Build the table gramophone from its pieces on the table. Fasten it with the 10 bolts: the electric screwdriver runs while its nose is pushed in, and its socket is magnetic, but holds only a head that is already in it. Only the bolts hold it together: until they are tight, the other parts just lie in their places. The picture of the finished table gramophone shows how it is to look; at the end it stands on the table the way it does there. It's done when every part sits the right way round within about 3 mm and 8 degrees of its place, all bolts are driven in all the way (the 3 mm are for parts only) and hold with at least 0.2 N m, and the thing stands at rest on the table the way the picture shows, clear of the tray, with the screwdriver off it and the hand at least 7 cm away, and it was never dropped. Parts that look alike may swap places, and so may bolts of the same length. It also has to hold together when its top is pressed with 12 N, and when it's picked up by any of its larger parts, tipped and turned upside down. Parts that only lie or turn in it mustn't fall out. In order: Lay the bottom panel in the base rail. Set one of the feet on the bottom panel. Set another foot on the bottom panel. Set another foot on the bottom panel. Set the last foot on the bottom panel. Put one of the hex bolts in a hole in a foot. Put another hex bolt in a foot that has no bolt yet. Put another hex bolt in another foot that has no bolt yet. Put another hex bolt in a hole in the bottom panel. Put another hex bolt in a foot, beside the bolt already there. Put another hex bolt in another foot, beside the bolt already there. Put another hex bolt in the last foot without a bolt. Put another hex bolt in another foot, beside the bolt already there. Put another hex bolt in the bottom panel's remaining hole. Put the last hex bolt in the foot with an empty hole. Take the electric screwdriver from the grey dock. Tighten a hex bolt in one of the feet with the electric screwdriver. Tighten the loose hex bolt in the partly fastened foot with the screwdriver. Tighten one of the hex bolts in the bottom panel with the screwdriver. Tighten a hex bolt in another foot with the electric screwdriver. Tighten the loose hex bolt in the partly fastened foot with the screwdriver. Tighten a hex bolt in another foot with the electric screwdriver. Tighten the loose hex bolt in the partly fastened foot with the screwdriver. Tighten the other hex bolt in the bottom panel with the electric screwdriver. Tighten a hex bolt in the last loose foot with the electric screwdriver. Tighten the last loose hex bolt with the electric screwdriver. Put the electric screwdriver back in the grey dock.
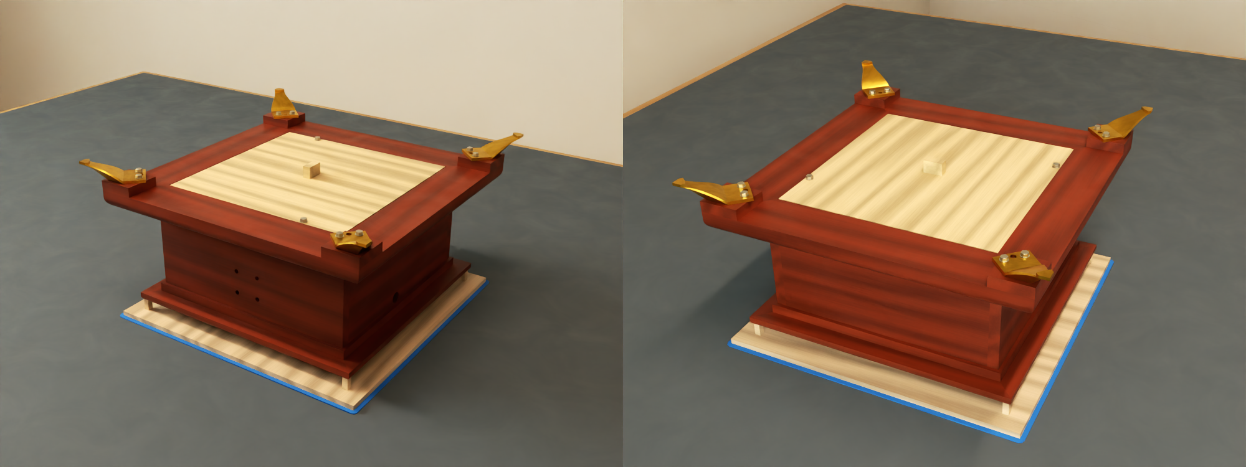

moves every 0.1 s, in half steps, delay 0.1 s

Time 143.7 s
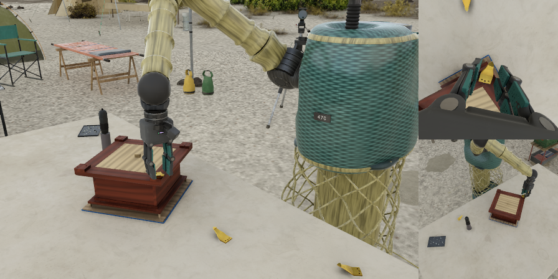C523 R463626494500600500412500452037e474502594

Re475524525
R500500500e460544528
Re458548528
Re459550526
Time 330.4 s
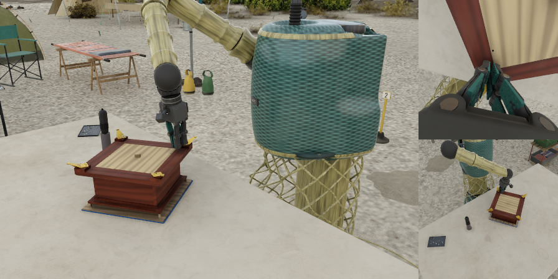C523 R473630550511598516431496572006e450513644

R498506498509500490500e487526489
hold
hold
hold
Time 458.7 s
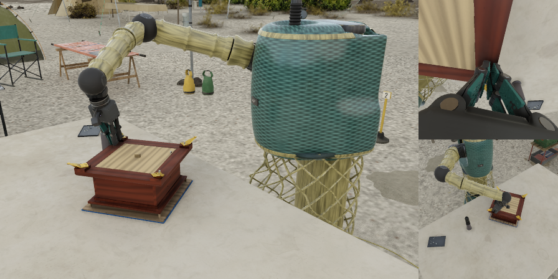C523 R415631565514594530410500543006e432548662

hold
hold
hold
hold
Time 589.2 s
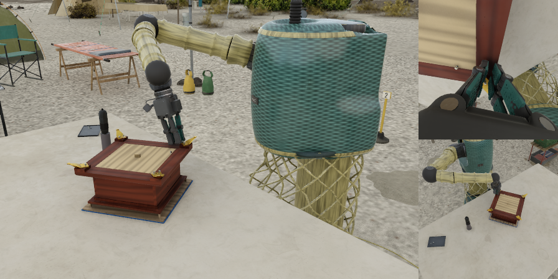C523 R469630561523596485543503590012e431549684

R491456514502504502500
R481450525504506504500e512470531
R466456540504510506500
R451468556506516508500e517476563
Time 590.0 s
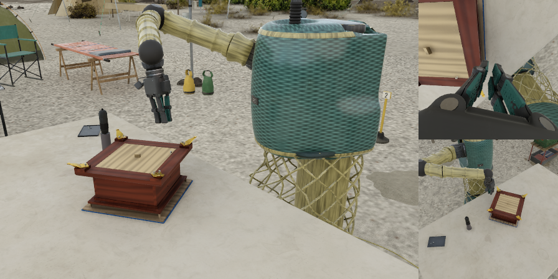C523 R455616578513598488556503582012e438540703

R432494577509522511500e525490561
R432492575511522511500
R432492577511520511500e525492553
R432492579513520511500
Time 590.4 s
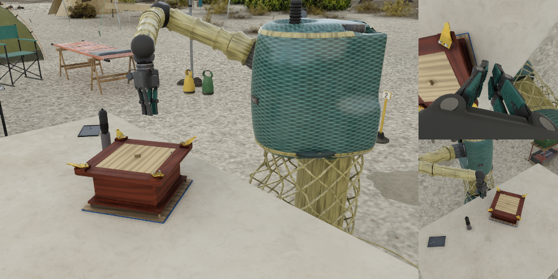C523 R441615595504600493569503573012e444538717

R432492577513520511500e524498545
R432490575513520511500
R434492577513522511500e520500539
R434492579513522511500
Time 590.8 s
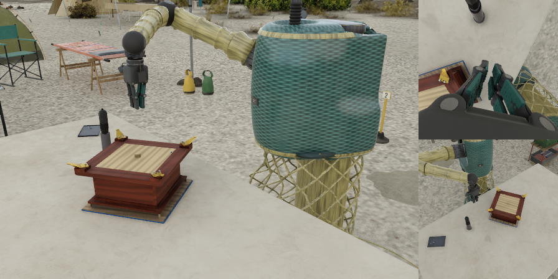C523 R426613612496600502578502562012e449537728

R434492577514520509500e518500531
R434492575514520507500
R432496577514520507500e513502525
R428500580516522509500
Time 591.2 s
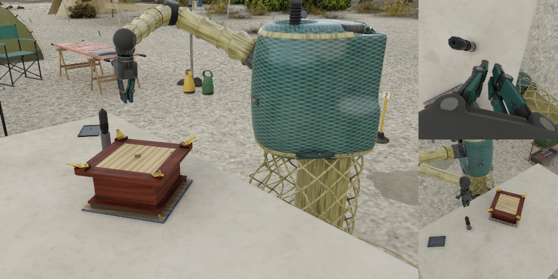C523 R413611629492599511587501549012e454538736

R430512578516522507500e507506514
R430522572516520507500
R432532571516520507500e498516506
R434538569514518505500
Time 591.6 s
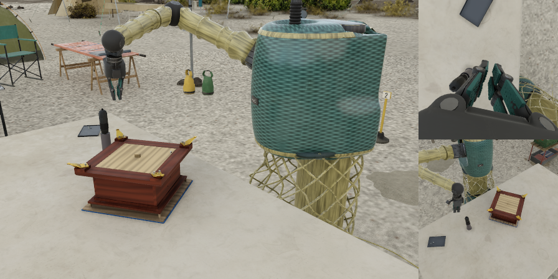C523 R398614646490597523594501535012e456539740

R438546569514518505500
R440550569514518505500e490520497
R443550565514518505500
R441552565514518503500e485524489
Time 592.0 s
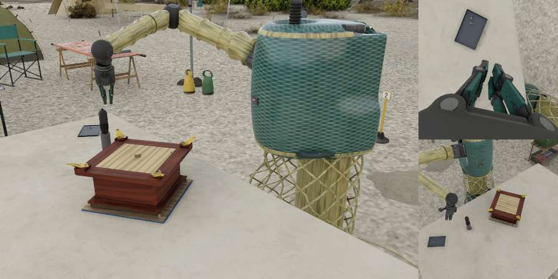C523 R385623662492594533598501522012e454543740

R441550563514516503500
R441552563514516503500
R439550563514518503500e479524479
R438554567514518503500
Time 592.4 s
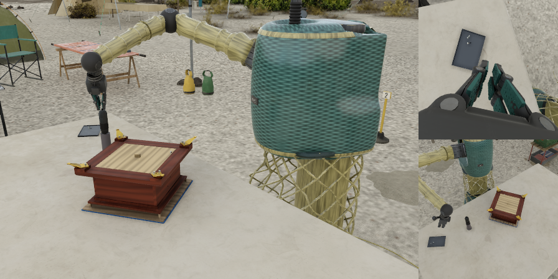C523 R372634676496590543600500508012e451547737

R436556569514516503500
R438554569514516501500e474534469
R441552565514516501500
R443552559512516501500
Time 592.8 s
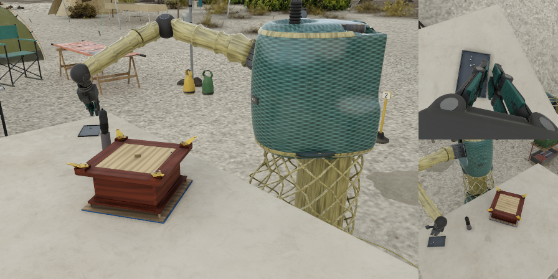C523 R359646692503586551600500495012e446554732

R449548549510514501500
R460542536508510500500e478538467
R475536521506504502500
R487530509504502502500
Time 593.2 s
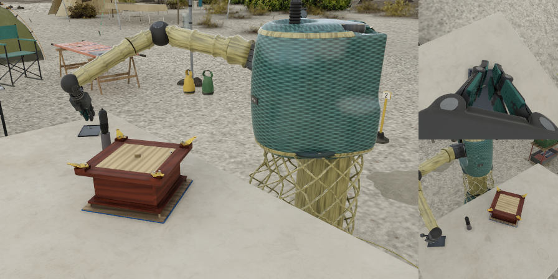C523 R349656703510582557599499484012e440562724

hold
R500502498
hold
hold
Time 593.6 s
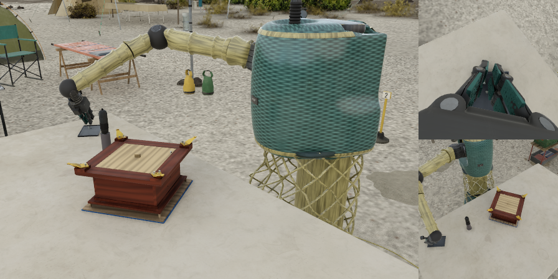C523 R347660704510581558598500483012e439564722

hold
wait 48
R500500498504500500500
R500502496516500497500
R500506494526498495500
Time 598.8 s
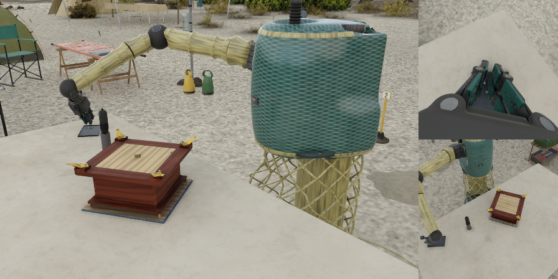C523 R347660704510580559599501483012e439564721

R499506490532498496500
R501506490534500496500e477522437
R500506492534500496500
R500508494530500496500
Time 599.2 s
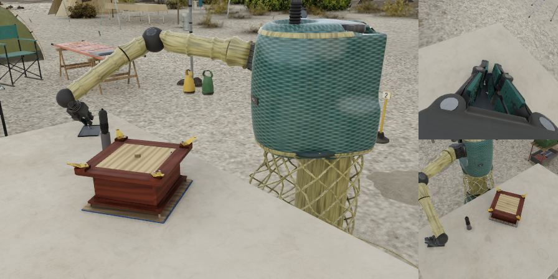C523 R347661703512566574599500483012e434567709

R500506494518500497500
R502508496
R500506500
R500506500
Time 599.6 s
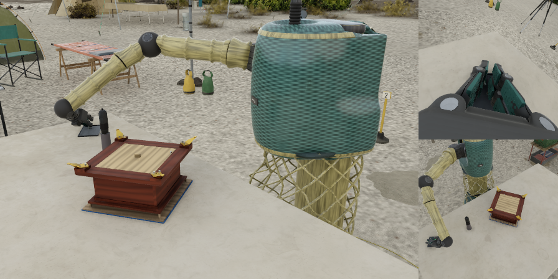C523 R347663702514554583599500483012e431570701

hold
R502502498500498500488
hold
R500502498500500500500
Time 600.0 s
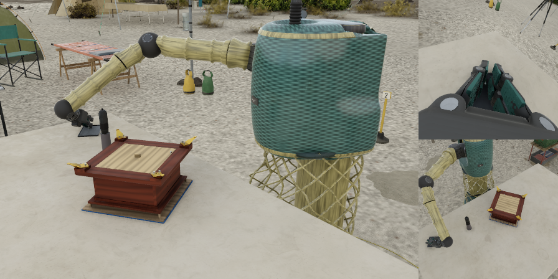C523 R347664702514554583599500484011e431571701

R500502498
hold
hold
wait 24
R502498500
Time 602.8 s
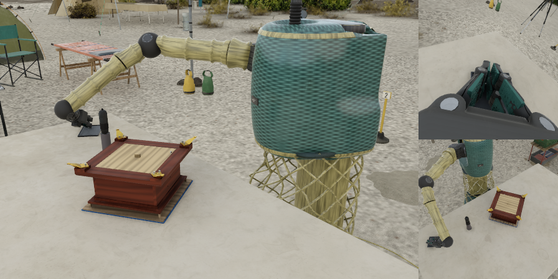C523 R347664702514554583599500484006e431571701

R502484498
R502468496
R505452484498498500500e507470514
R509446472496496500500
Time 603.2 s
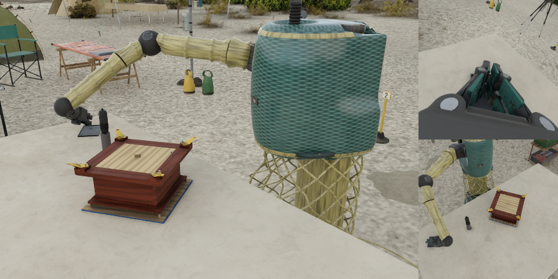C523 R347660702513554583599500484006e431568701

R514444461494494502500
R521442451492492502500
R527434437488490499500e516432505
R532428428488490499500
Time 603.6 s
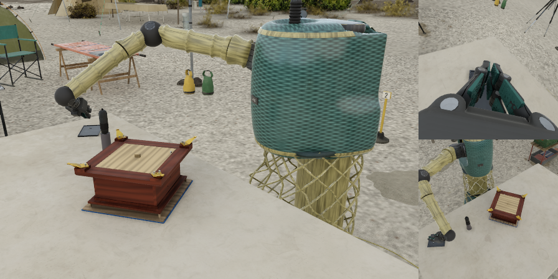C523 R350648692508559581600501490006e433558705

R532428422488490499500
R532434420486490499500
R534438418486490499500
R534438418486488499500e517438483
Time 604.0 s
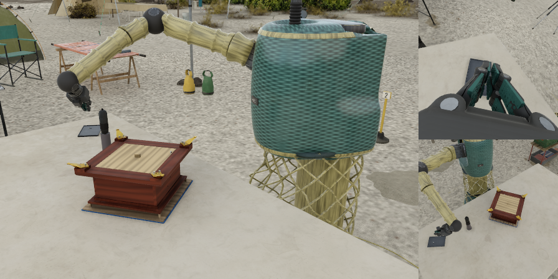C523 R357633675500566575600500499006e437544705

R534440418486488499500
R532440418486488499500
R532444416486488497500
R533452414486488497500e509468482
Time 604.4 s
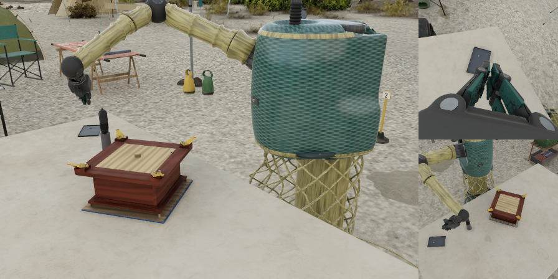C523 R364620658494573568600501508006e441532702

R533456410486486497500
R533460412486486497500e505478484
R535460410484486497500
R537468408484486495500e503486482
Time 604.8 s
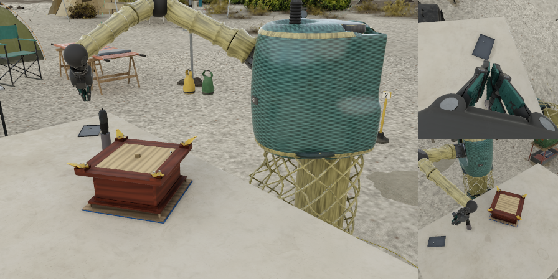C523 R370611638488580559598501519006e443525698

R539482406484486495500
R537496408484486495500e497500474
R537504406484484495500
R539508404484484493500e492508470
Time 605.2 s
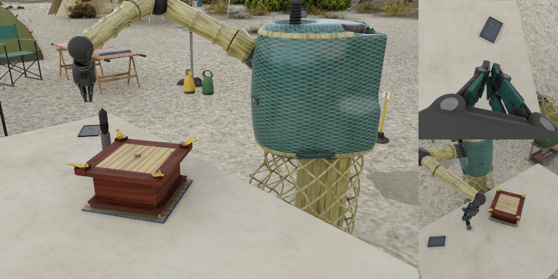C523 R378607618485587548596501529006e443523692

R539510406484484493500
R537512406484484493500e488512467
R535512406484486493500
R535514406484486493500e488518463
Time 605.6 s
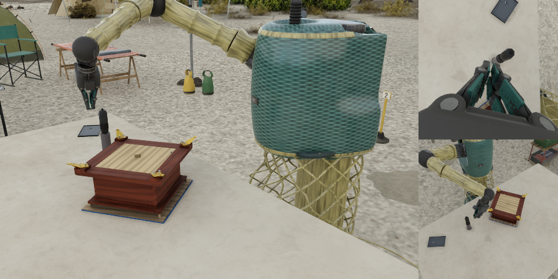C523 R386609598484592536591500541006e441524685

R535516406484484493500
R533516408484484491500e488520459
R535516408484486491500
R537514406484486491500e490524455
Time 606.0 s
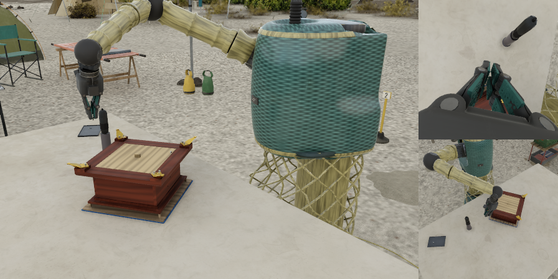C523 R393612577486596524586500550006e438527675

R535514404486484491500
R531516403486484491500e491530447
R531512403486484491500
R535514406487484489500e491532447
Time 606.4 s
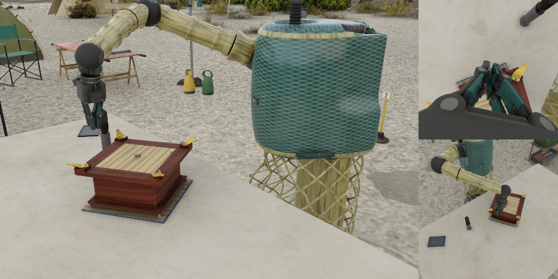C523 R400615557490599513580500560006e437532664

R535518408487486489500
R530530415486488491500e493538450
R524542433490490493500
R516548455492492494500
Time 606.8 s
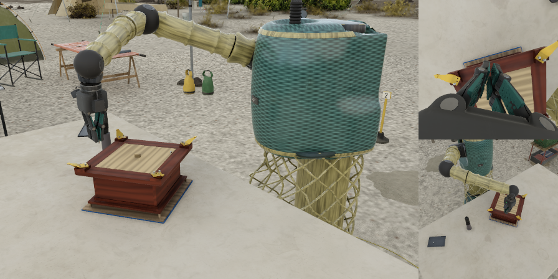C523 R407620538496600504574500568006e435539652

R507544476e493534484
R502534492498498500500
R502518498
hold
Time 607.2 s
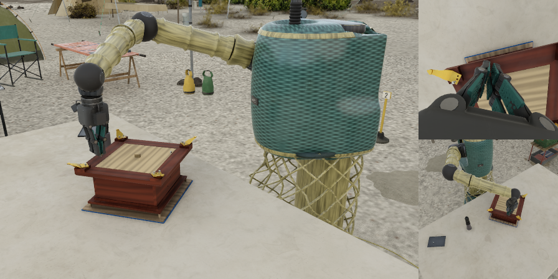C523 R408628533498600501572501570006e434545647

R500500500
hold
hold
hold
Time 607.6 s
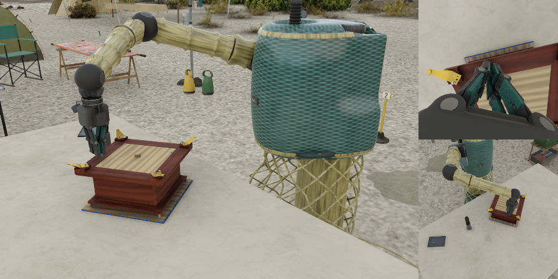C523 R408628533498600501571501570006e434545647

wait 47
R502500500
R504504498
R506508496
R508510494502500502500
R506508494
R504504496
